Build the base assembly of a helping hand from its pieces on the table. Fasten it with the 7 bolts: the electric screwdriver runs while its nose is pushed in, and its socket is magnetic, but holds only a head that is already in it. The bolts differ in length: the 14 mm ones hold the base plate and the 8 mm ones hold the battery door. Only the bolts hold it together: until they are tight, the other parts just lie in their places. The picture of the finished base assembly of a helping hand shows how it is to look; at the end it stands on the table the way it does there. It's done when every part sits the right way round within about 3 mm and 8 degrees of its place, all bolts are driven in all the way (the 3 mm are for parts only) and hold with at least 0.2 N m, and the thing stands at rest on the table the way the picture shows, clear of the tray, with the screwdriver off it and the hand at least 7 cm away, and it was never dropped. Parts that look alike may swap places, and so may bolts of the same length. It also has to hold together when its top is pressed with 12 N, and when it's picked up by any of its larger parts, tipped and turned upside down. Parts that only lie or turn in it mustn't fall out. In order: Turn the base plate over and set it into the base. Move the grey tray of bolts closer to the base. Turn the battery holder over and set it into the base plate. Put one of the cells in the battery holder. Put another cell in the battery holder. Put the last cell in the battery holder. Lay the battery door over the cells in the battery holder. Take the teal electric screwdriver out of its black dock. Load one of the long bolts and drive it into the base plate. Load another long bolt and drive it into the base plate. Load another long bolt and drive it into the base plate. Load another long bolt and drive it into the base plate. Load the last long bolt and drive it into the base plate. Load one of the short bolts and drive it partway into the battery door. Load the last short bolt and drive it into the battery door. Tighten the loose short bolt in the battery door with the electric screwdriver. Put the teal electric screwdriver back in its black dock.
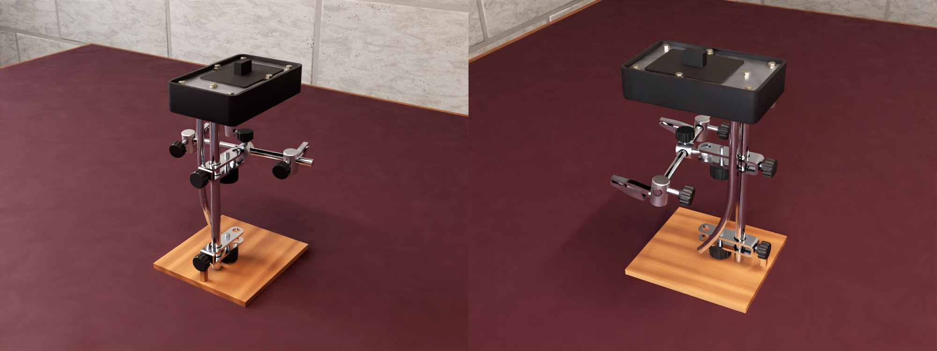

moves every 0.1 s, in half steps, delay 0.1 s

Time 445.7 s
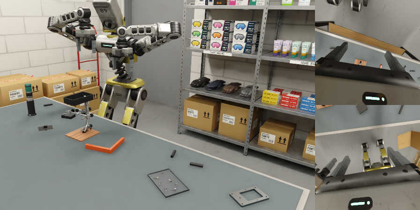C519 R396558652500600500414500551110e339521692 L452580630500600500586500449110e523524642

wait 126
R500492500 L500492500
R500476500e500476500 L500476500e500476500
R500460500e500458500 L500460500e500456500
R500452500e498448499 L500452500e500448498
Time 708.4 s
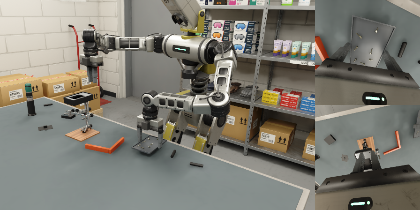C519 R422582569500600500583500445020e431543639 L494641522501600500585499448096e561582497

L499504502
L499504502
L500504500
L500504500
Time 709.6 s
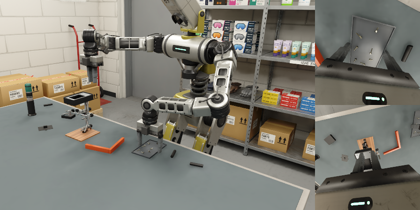C519 R422582569500600500583500445020e431543639 L494647522501600500585500448096e561584498

L500494500
hold
hold
hold
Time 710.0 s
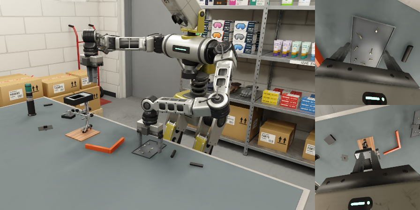C519 R422582569500600500583500445020e431543639 L494647522500600500585500447096e562584498

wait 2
L500494500500500500514
L500500500
hold
L502504501
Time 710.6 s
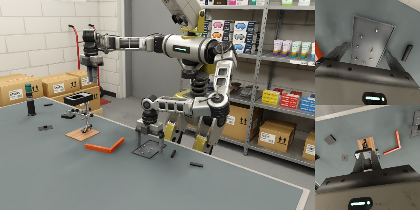C519 R423582569500600500583500445020e431543639 L494646522500600500585500447110e561584498

L500496500
L500488500
L501482498
L503476499
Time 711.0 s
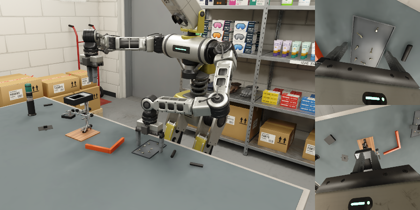C519 R423582569500600500583500445020e431543639 L494646522500600500585500447110e561584498

L502470501
L500472500499500502500
L500478500
L501488498
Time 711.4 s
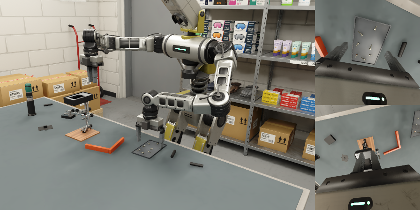C519 R423582569500600500583500445020e431543639 L494640522500600500585500447110e562582497

hold
L500500500
hold
hold
hold
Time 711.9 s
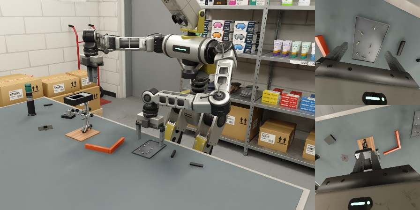C519 R423582569500600500583500445020e431543639 L494639522500600500585500448110e562581496

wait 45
L500496500
L498490499500496500500
L497478496500490500500
L493464492500480500500
L490448485500466500500
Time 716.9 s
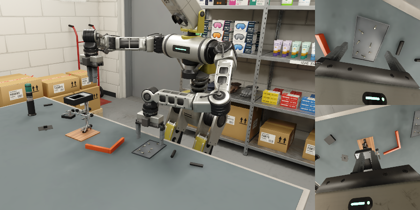C519 R423582569500600500583500445020e431543639 L494636522500600500587500450110e561581496

L487434482500452500500
L485426478500444500500
L484422475501440498500
L484422475501438498500e480450482
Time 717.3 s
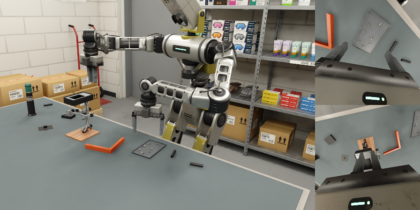C519 R423582569500600500583500445020e431543639 L491623518499600499598500481110e559577494

L482422474500438500500e480434478
L481422473500436500500e482426479
L482422474500436500500e483424481
L482422474500438500500e485424485
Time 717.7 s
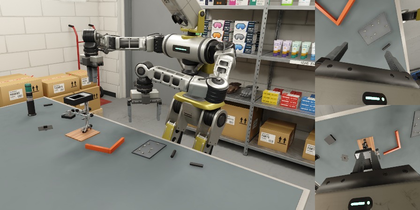C519 R423582569500600500583500445020e431543639 L488606512500600500596500526110e555565491

L484420475500438500500e487430490
L484424475500440500500e489432496
L485436478500448500500e489440499
L489450482500460500500e493450501
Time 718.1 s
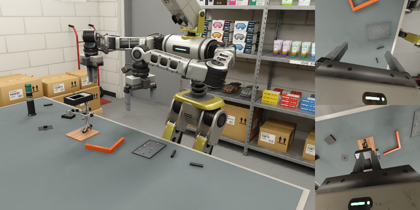C519 R423582569500600500583500445020e431543639 L484589507500600500575500566110e552549488

Re500504500 L492466489500472500500
L495478493500484500500e497476501
Re501510498
L498496499500498500500
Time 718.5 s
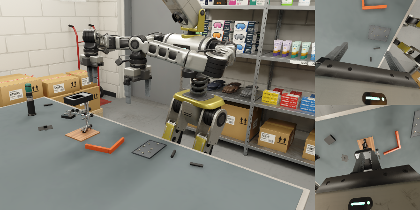C519 R423582569500600500583500445020e431543639 L482582504501600500558500581110e551542489

hold
hold
hold
R498500503 L499500502 B495500494
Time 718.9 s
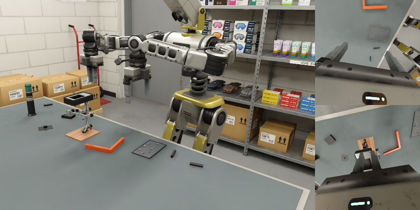C519 R423582569500600500583500445020e431544639 L482581504501600500557499582110e551541488

R496500516500504500500 L489500508499504502500 B483500481
R491498536500508500500 L474498522499508502500 B467501465
R490496558500512500500 L462494538500512500500 B453502451
R491498564500512500500 L459496542500512500500 B445503441
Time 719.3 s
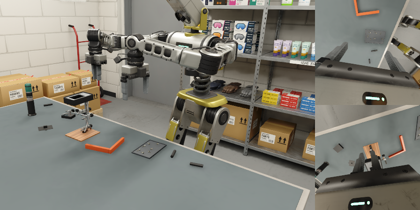C519 R426582589500600500577500436020e438544653 L478582518500600500566499575110e547541494

R494500554500510500500 L467500536499510502500 B441503437
R497500535500506500500 L479500522499508502500 B442503438
R501498511 L493500508 B448503444
R501500488500498500500 L505500491500498500500 B459502455
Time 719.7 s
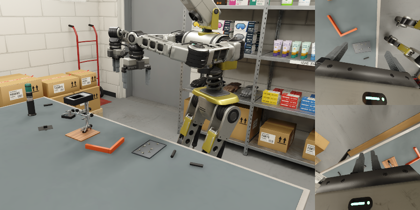C519 R445582637500600500559500419020e470544696 L478581555500600500583500556110e539540517

R497502462500494500500 L515504471500492500500 B473501470
R493502445500490500500 L524504454500488500500 B488501486
R493500440502488500500 L527502452502488500500 B498501491
R495502459 L518502467 B502500482
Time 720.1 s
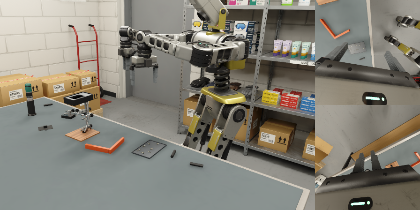C519 R455582643500600499557499418020e488544707 L486581561500600499584501555110e544540523

R500502500500500500500 L500500502500500498500 B501499466
R502500541498508500500 L482498534498508498500 B500499452
R507500555498512500500 L476498545498512500500 B499500441
R512500549500510500500 L478500540500510500500 B499500433
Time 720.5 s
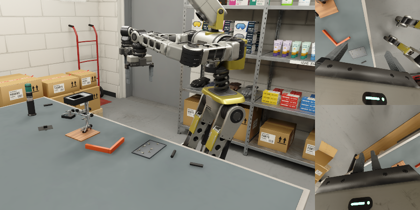C519 R456582659500600500546500411020e493544714 L478581574501600500590499544110e535541526

R512500539500508500500 L485500533500508500500 B499500427
R510500530500508500500 L490500528500508502500 B500500425
R507500520 L495500518 B500500427
R502498502 L498500502 B500500432
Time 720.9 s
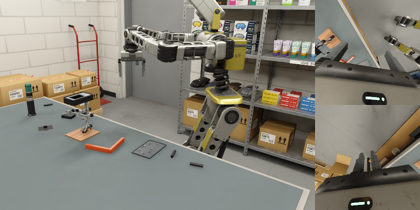C519 R470582694500600500520500402020e519544738 L466581606500600500598500518110e511540547

R496498491500498498500 L502500489500498500500 B500500440
R487500480500494500500 L503500477500494500500 B500500451
R479500468500492500500 L503500466500492500500 B500500464
R472500458502490499500 L503500455500490500500 B500500478
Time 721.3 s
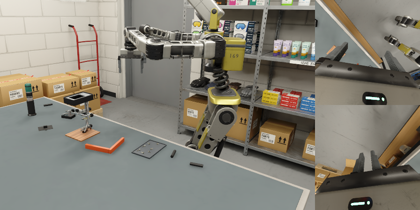C519 R480582711500600499506499400020e539544748 L464581624500600500600500504110e498540561

R468500454502488499500 L504500448500488500500
R469500454500488500500 L505502447502488499500
R476500462500490500500 L504500458502490499500
R486500479 L502500476
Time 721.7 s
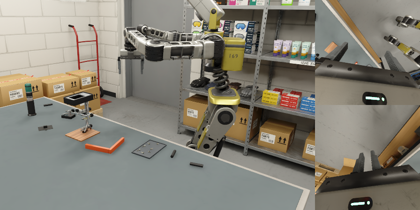C519 R476582704500600500512500401020e535544744 L465581616500600500600500509110e497541555

R494500494
L500500500
R499500498
hold
R499500498500498500500 L501500497
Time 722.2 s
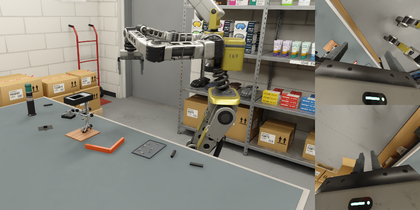C519 R474582702500600500513500401020e532544742 L465581614500600500599500511110e498541552

hold
R500500500500500500500 L500500500
B502500500
B508500500
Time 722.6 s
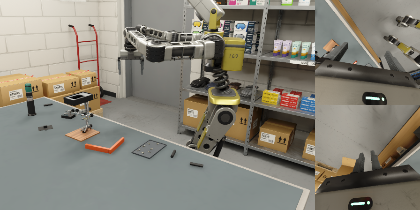C519 R474582702500600500513500401020e532544742 L465581614500600500599500511110e498541552

B519500501
B531500501
R496502499 L496502499 B542500501
B550500502
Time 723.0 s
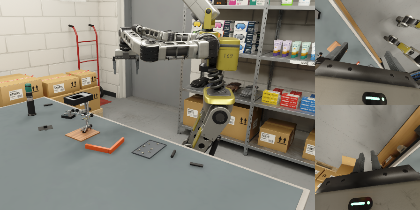C519 R465582703500600500514500401020e525544742 L456581615500600500599500511110e491541553

R497502499 B557500502
L499502498 B563500502
R497502499 B567500502
B568500502
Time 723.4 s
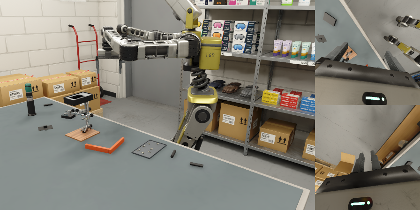C519 R439582705500600500514500401020e501544745 L431581617500600500599500511110e468541555

B566500502
B563500502
B559500502
B552501502
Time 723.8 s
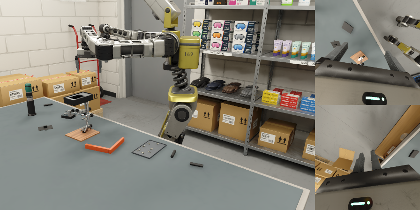C519 R411582708500600500515500401020e472544748 L403581620500600500599500512110e441541558

B544501502
B534500501
R503498501 L503498501 B523499501
R503498503 L501498504 B512500500
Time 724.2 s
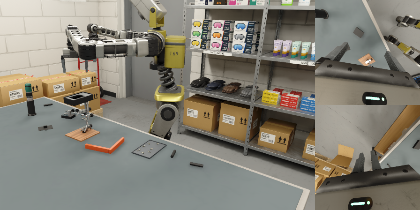C519 R393582709500600500515500401020e452544750 L386582621500600500599500512110e422541560

L503498501 B503500503
R499498492 L503498491500498500500 B499500510
R492500482500496500500 L504498480500496500500 B499500522
R482500470500492500500 L504500467500492500500 B501500533
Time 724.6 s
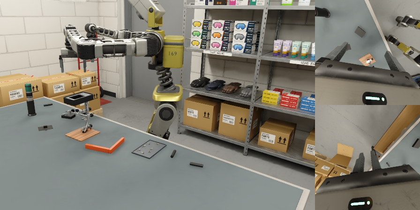C519 R390582707500600500517500402020e447544749 L385581618500600500599500515110e420541559

R480500460500490500500 L507502460500490500500 B501500543
R483500459500490500500 L510502460500490500500 B501500551
R487500460500492500500 L514500464500492500500 B500500560
R487500464500492502500 L514500467500492500500 B500500567
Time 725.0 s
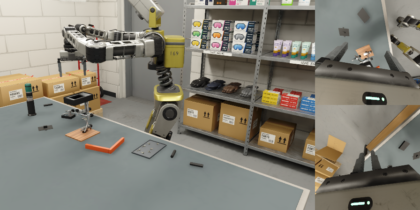C519 R379582682501600500537499407020e430544735 L391581595500600500594500535110e434541543

R491500465500492502500 L514500470500494500500 B500500573
R495498470500494500500 L514500477500494500500 B500500576
R497500478500496500500 L511500482 B500500579
R498500484500496500500 L508500488500496500500 B500500581
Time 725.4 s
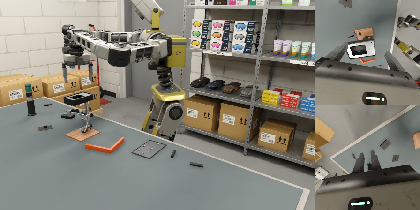C519 R373582646501600500560500420020e410543711 L408581565500600500581500558110e461542525

R501500488 L507498493 B500500581
B500500579
R499500504 L500500502 B500500575
R497500512499502502500 L492500506500502500500 B500500571
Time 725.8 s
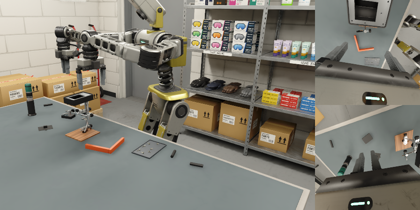C519 R376582612501600500578500438020e396543683 L430581543499600500564500577110e492542517

R494500517500504500500 L486500510501504498500 B500500565
R494500521500506500500 L482500512500504500500 B500500557
R492500527500506500500 L478500514500506500500 B500500548
R489500532500506500500 L474500516500508500500 B500500539
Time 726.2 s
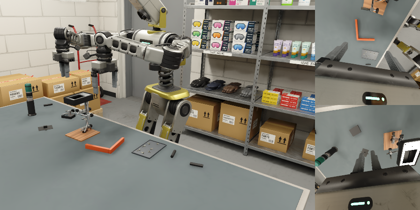C519 R382582592500600500587500451020e390543663 L446581532499600500551500586110e514542517

R486500535500508500500 L470500518500508500500 B500500529
R484500539500510500500 L466500520500508500500 B500500518
R483500544498510499500 L463500520498510499500
R484500542498508499500 L464500520498510499500
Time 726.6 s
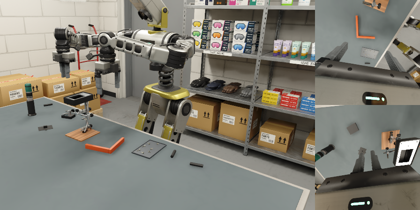C519 R382582590500600500588500452020e387544660 L448581531500600501550500587110e518542519

R486500534500506500500 L472500518500508500500
R493500519500504500500 L485500509
L493500503
hold
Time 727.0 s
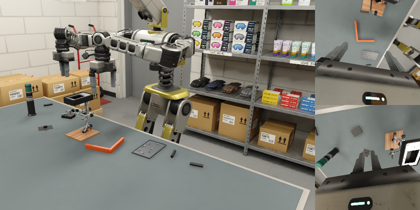C519 R380582597500600499586500448020e386544667 L443581534500600500554500584110e512541521

R500500500
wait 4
E503500
E521502
E551506
E579509
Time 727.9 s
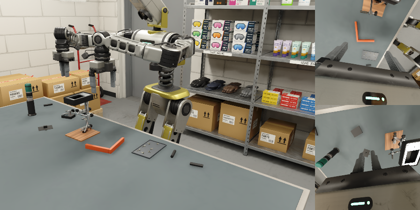C519 R380582597500600500586500448020e386544667 L442581534500600500554500584110e512541521

E592510
E581509
E553506
hold
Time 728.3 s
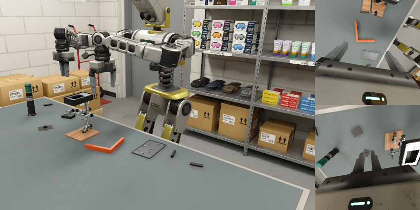C519 R380582597500600500586500448020e386544667 L443581534500600500554500584110e512541521

hold
hold
hold
hold
hold
